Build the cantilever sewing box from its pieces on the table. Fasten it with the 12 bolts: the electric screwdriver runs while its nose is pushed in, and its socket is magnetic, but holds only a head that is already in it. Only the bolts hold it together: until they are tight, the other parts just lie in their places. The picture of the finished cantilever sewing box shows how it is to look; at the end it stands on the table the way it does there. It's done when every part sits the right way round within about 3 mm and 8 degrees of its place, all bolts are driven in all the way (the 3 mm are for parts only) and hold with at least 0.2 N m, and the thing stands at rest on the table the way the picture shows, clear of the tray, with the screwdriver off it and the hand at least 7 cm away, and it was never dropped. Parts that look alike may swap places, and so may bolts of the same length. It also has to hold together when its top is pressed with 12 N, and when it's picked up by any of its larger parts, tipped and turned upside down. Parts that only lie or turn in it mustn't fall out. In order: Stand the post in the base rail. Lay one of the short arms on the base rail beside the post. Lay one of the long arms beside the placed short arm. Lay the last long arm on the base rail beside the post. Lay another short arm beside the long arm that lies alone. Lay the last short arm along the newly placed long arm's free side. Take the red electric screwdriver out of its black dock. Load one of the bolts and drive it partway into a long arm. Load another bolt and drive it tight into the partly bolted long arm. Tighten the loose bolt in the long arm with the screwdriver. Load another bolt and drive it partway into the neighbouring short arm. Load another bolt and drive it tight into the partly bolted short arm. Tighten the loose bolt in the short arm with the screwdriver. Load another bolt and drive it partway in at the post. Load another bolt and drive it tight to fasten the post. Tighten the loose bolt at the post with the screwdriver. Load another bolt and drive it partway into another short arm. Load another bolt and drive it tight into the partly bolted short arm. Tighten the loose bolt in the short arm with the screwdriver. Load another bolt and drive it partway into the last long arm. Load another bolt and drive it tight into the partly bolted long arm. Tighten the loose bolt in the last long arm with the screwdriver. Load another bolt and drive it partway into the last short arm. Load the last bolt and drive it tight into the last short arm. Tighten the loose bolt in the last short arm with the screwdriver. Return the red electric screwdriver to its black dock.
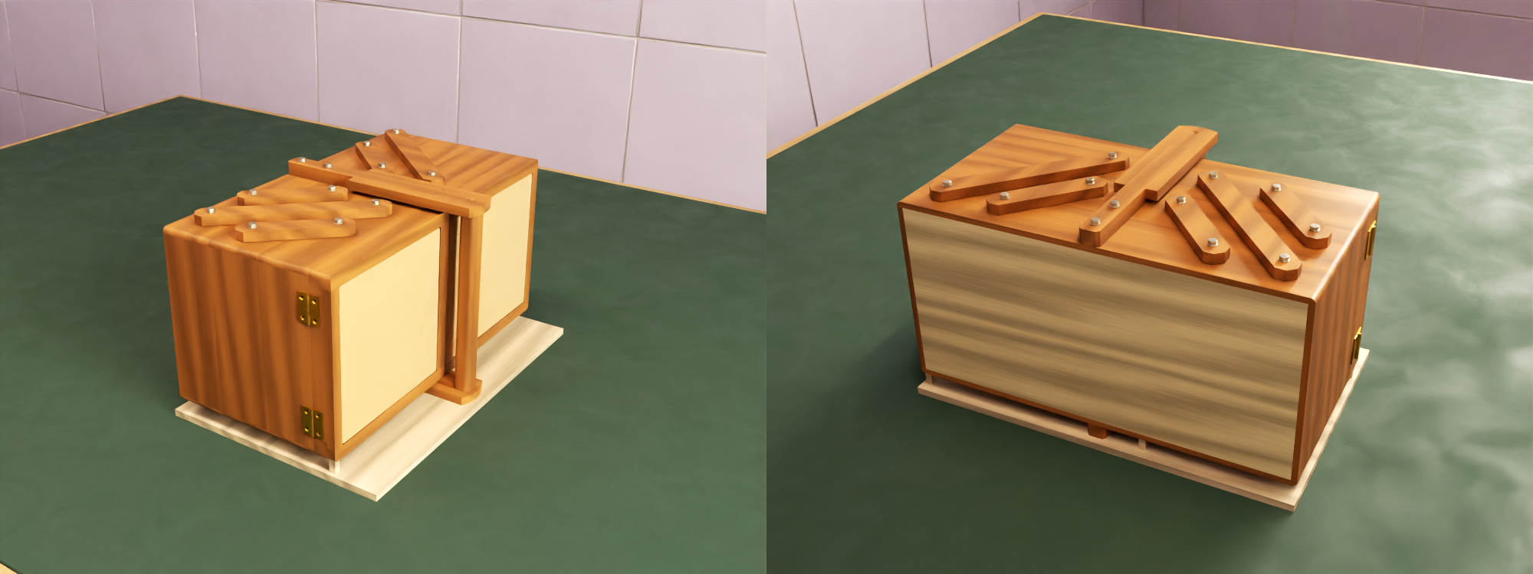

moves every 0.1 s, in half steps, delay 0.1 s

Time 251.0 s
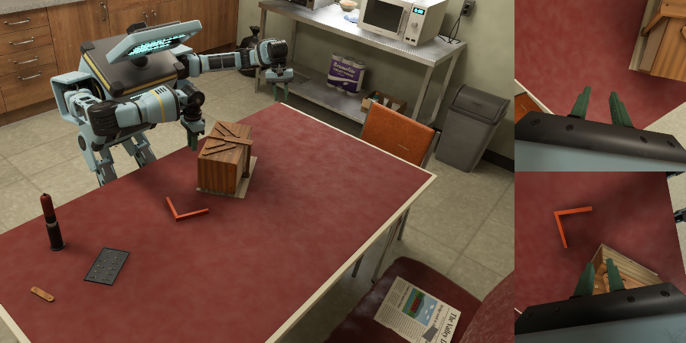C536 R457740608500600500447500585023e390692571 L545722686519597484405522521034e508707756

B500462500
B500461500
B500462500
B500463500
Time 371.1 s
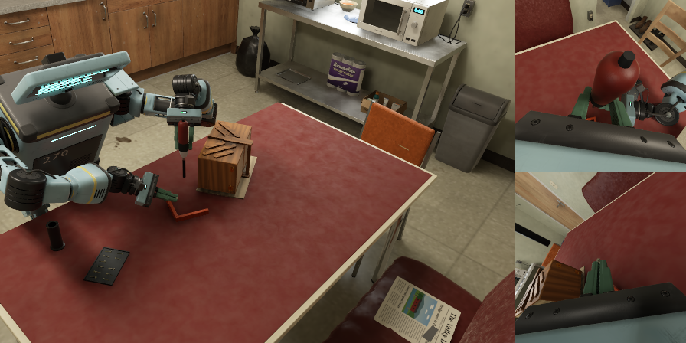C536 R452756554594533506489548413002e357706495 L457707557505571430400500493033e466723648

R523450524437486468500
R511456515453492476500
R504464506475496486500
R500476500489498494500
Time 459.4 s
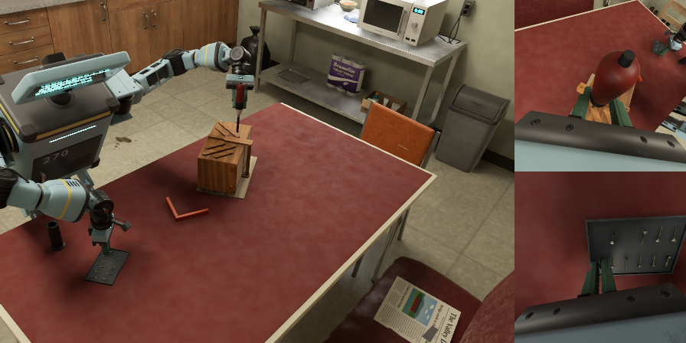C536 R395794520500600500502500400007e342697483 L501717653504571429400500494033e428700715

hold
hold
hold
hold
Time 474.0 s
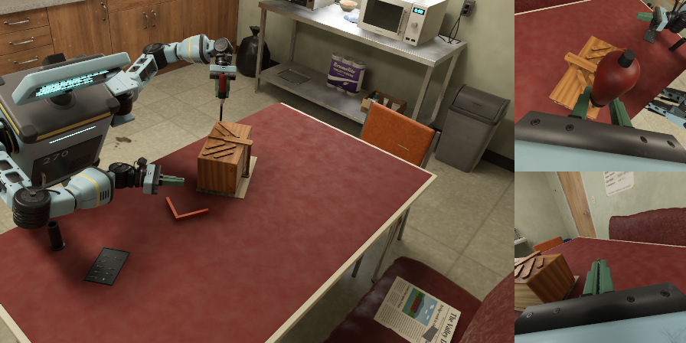C536 R457743560599511507507500400002e357724495 L482719678504571429400499494033e405699724

L500502500
L500506500
hold
L501506498
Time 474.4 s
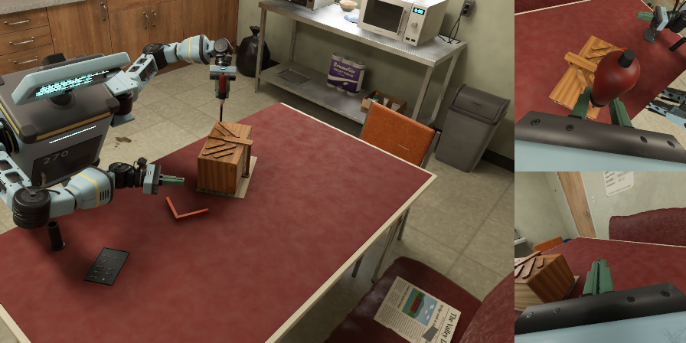C536 R457743560599511507507500400002e357724495 L482720678504571429400499494033e405699724

L502506501
L501506503
hold
L501504498
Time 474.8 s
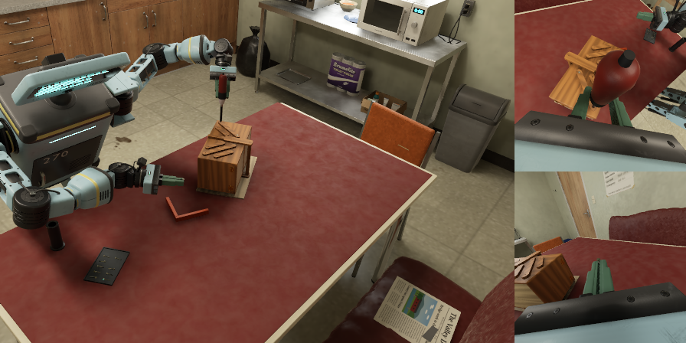C536 R457743560599511507507500400002e357724495 L482720678504570429400499494033e406699724

hold
L501506498
L500508500
L500510500
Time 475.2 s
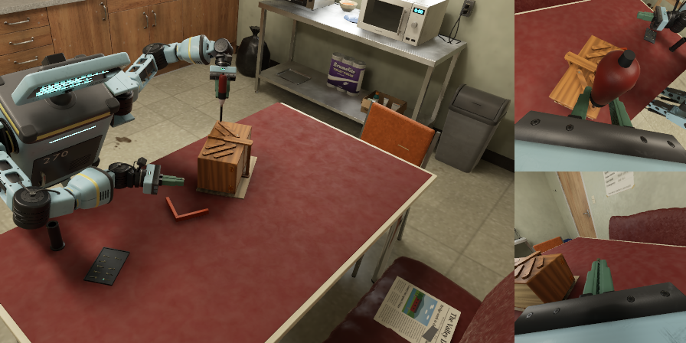C536 R457743560599511507507500400002e357724495 L482720678504571429400499494033e406699724

L500510500
hold
hold
hold
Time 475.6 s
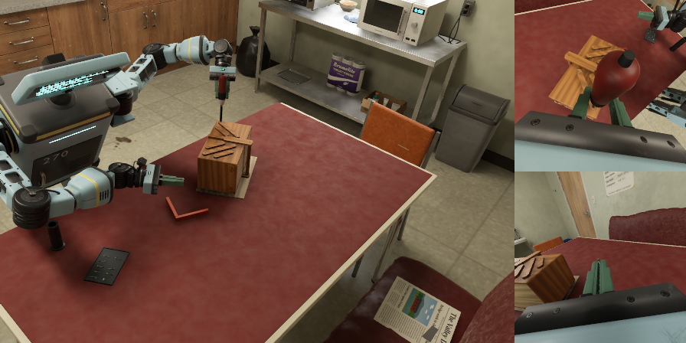C536 R457743560599511507507500400002e357724495 L482720678504570429400500494033e405699725

hold
hold
hold
L501508498
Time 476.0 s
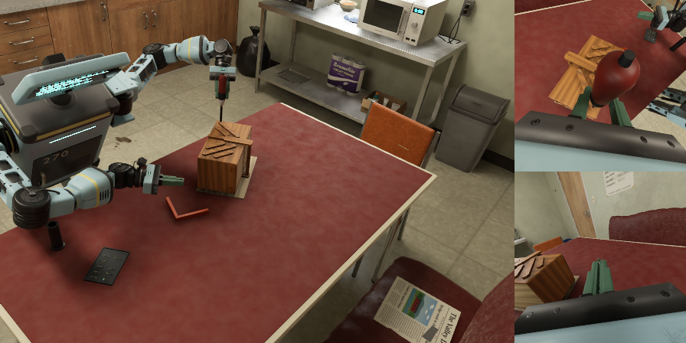C536 R457743560599511507507500400002e357724495 L482720678504570429400500494033e405699725

hold
L501510498
hold
hold
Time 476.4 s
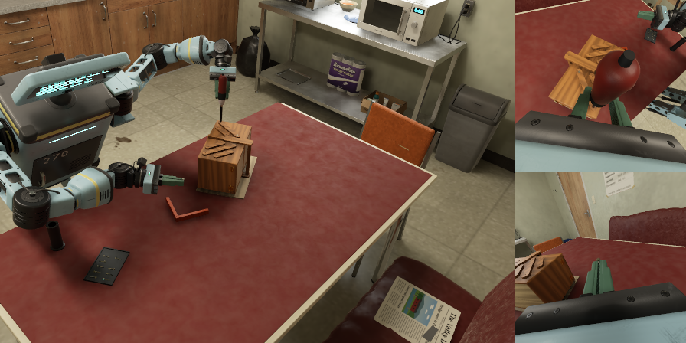C536 R457743560599511507507500400002e357724495 L482720678504570429400500494033e405699725

hold
L503506499
hold
hold
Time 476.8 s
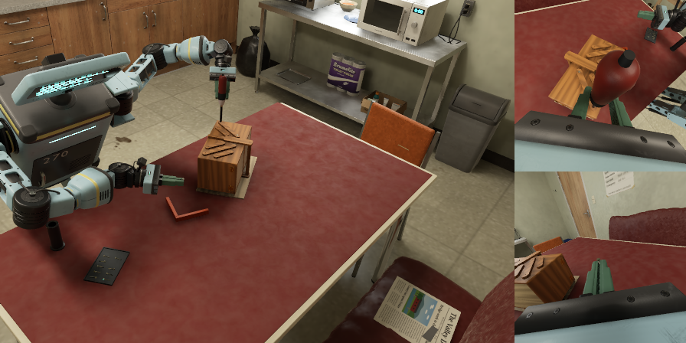C536 R457743560599511507507500400002e357724495 L482721678504570429400500494033e405699725

L501508498
hold
hold
L501508498
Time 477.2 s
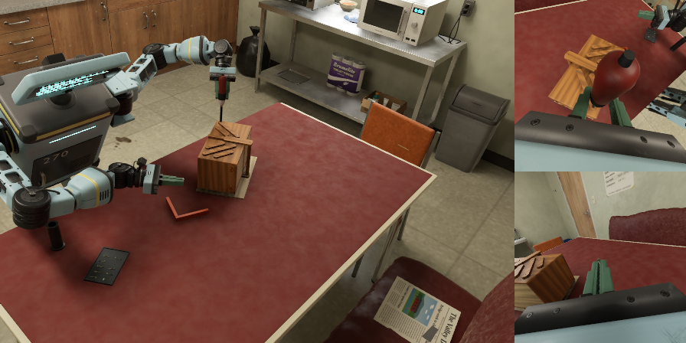C536 R457743560599511507507500400002e357724495 L482721678504571429400500494033e405699725

hold
hold
hold
hold
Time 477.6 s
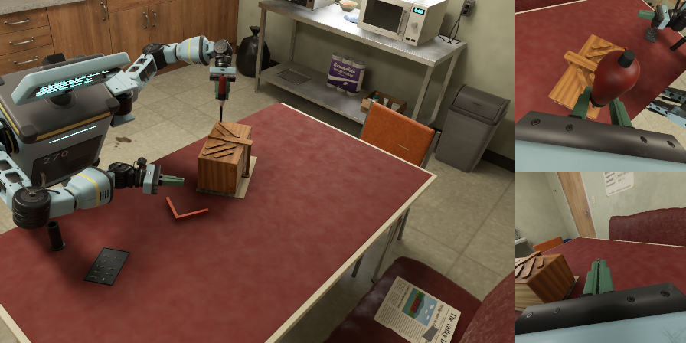C536 R457743560599511507507500400002e357724495 L482721678504571429400500494033e405699725

hold
L500508500
hold
L502508501
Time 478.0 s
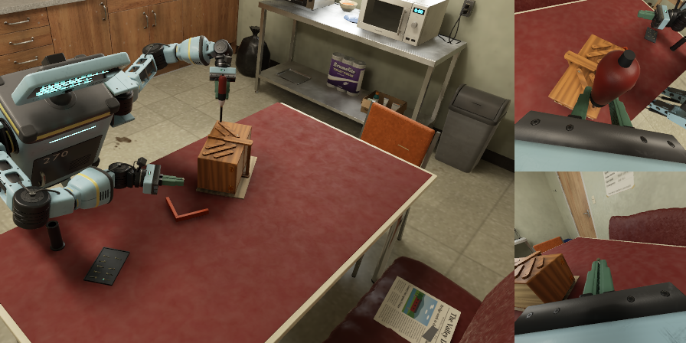C536 R457743560599511507507500400002e357724495 L482721678504570429400500494033e405699725

hold
L501510498
hold
hold
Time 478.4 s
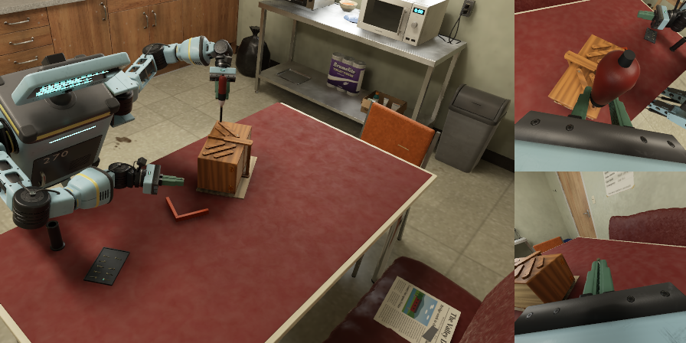C536 R457743560599511507507500400002e357724495 L482721678504570429400500494033e405699725

hold
hold
hold
hold
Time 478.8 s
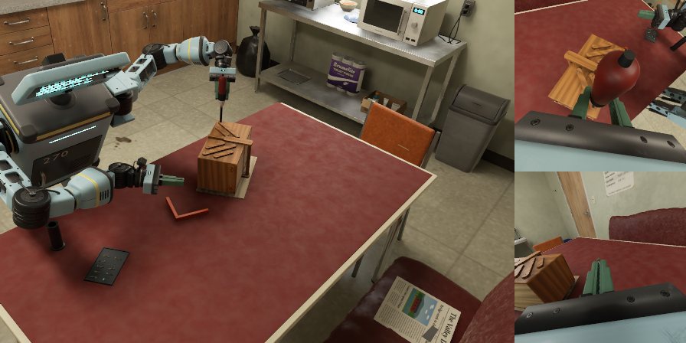C536 R457743560599511507507500400002e357724495 L482721678504570429400500494033e405699725

hold
hold
hold
hold
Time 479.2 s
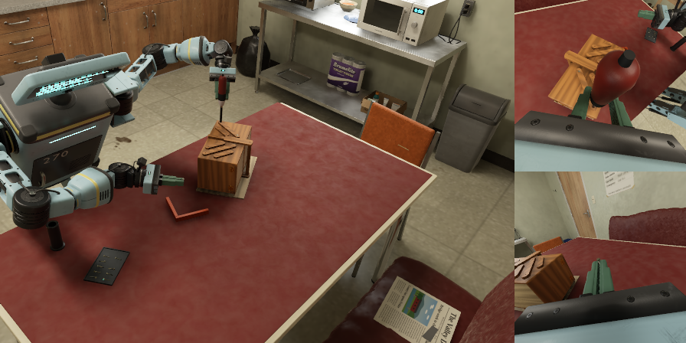C536 R457743560599511507507500400002e357724495 L482721678504570429400500494033e405699725

hold
hold
hold
hold
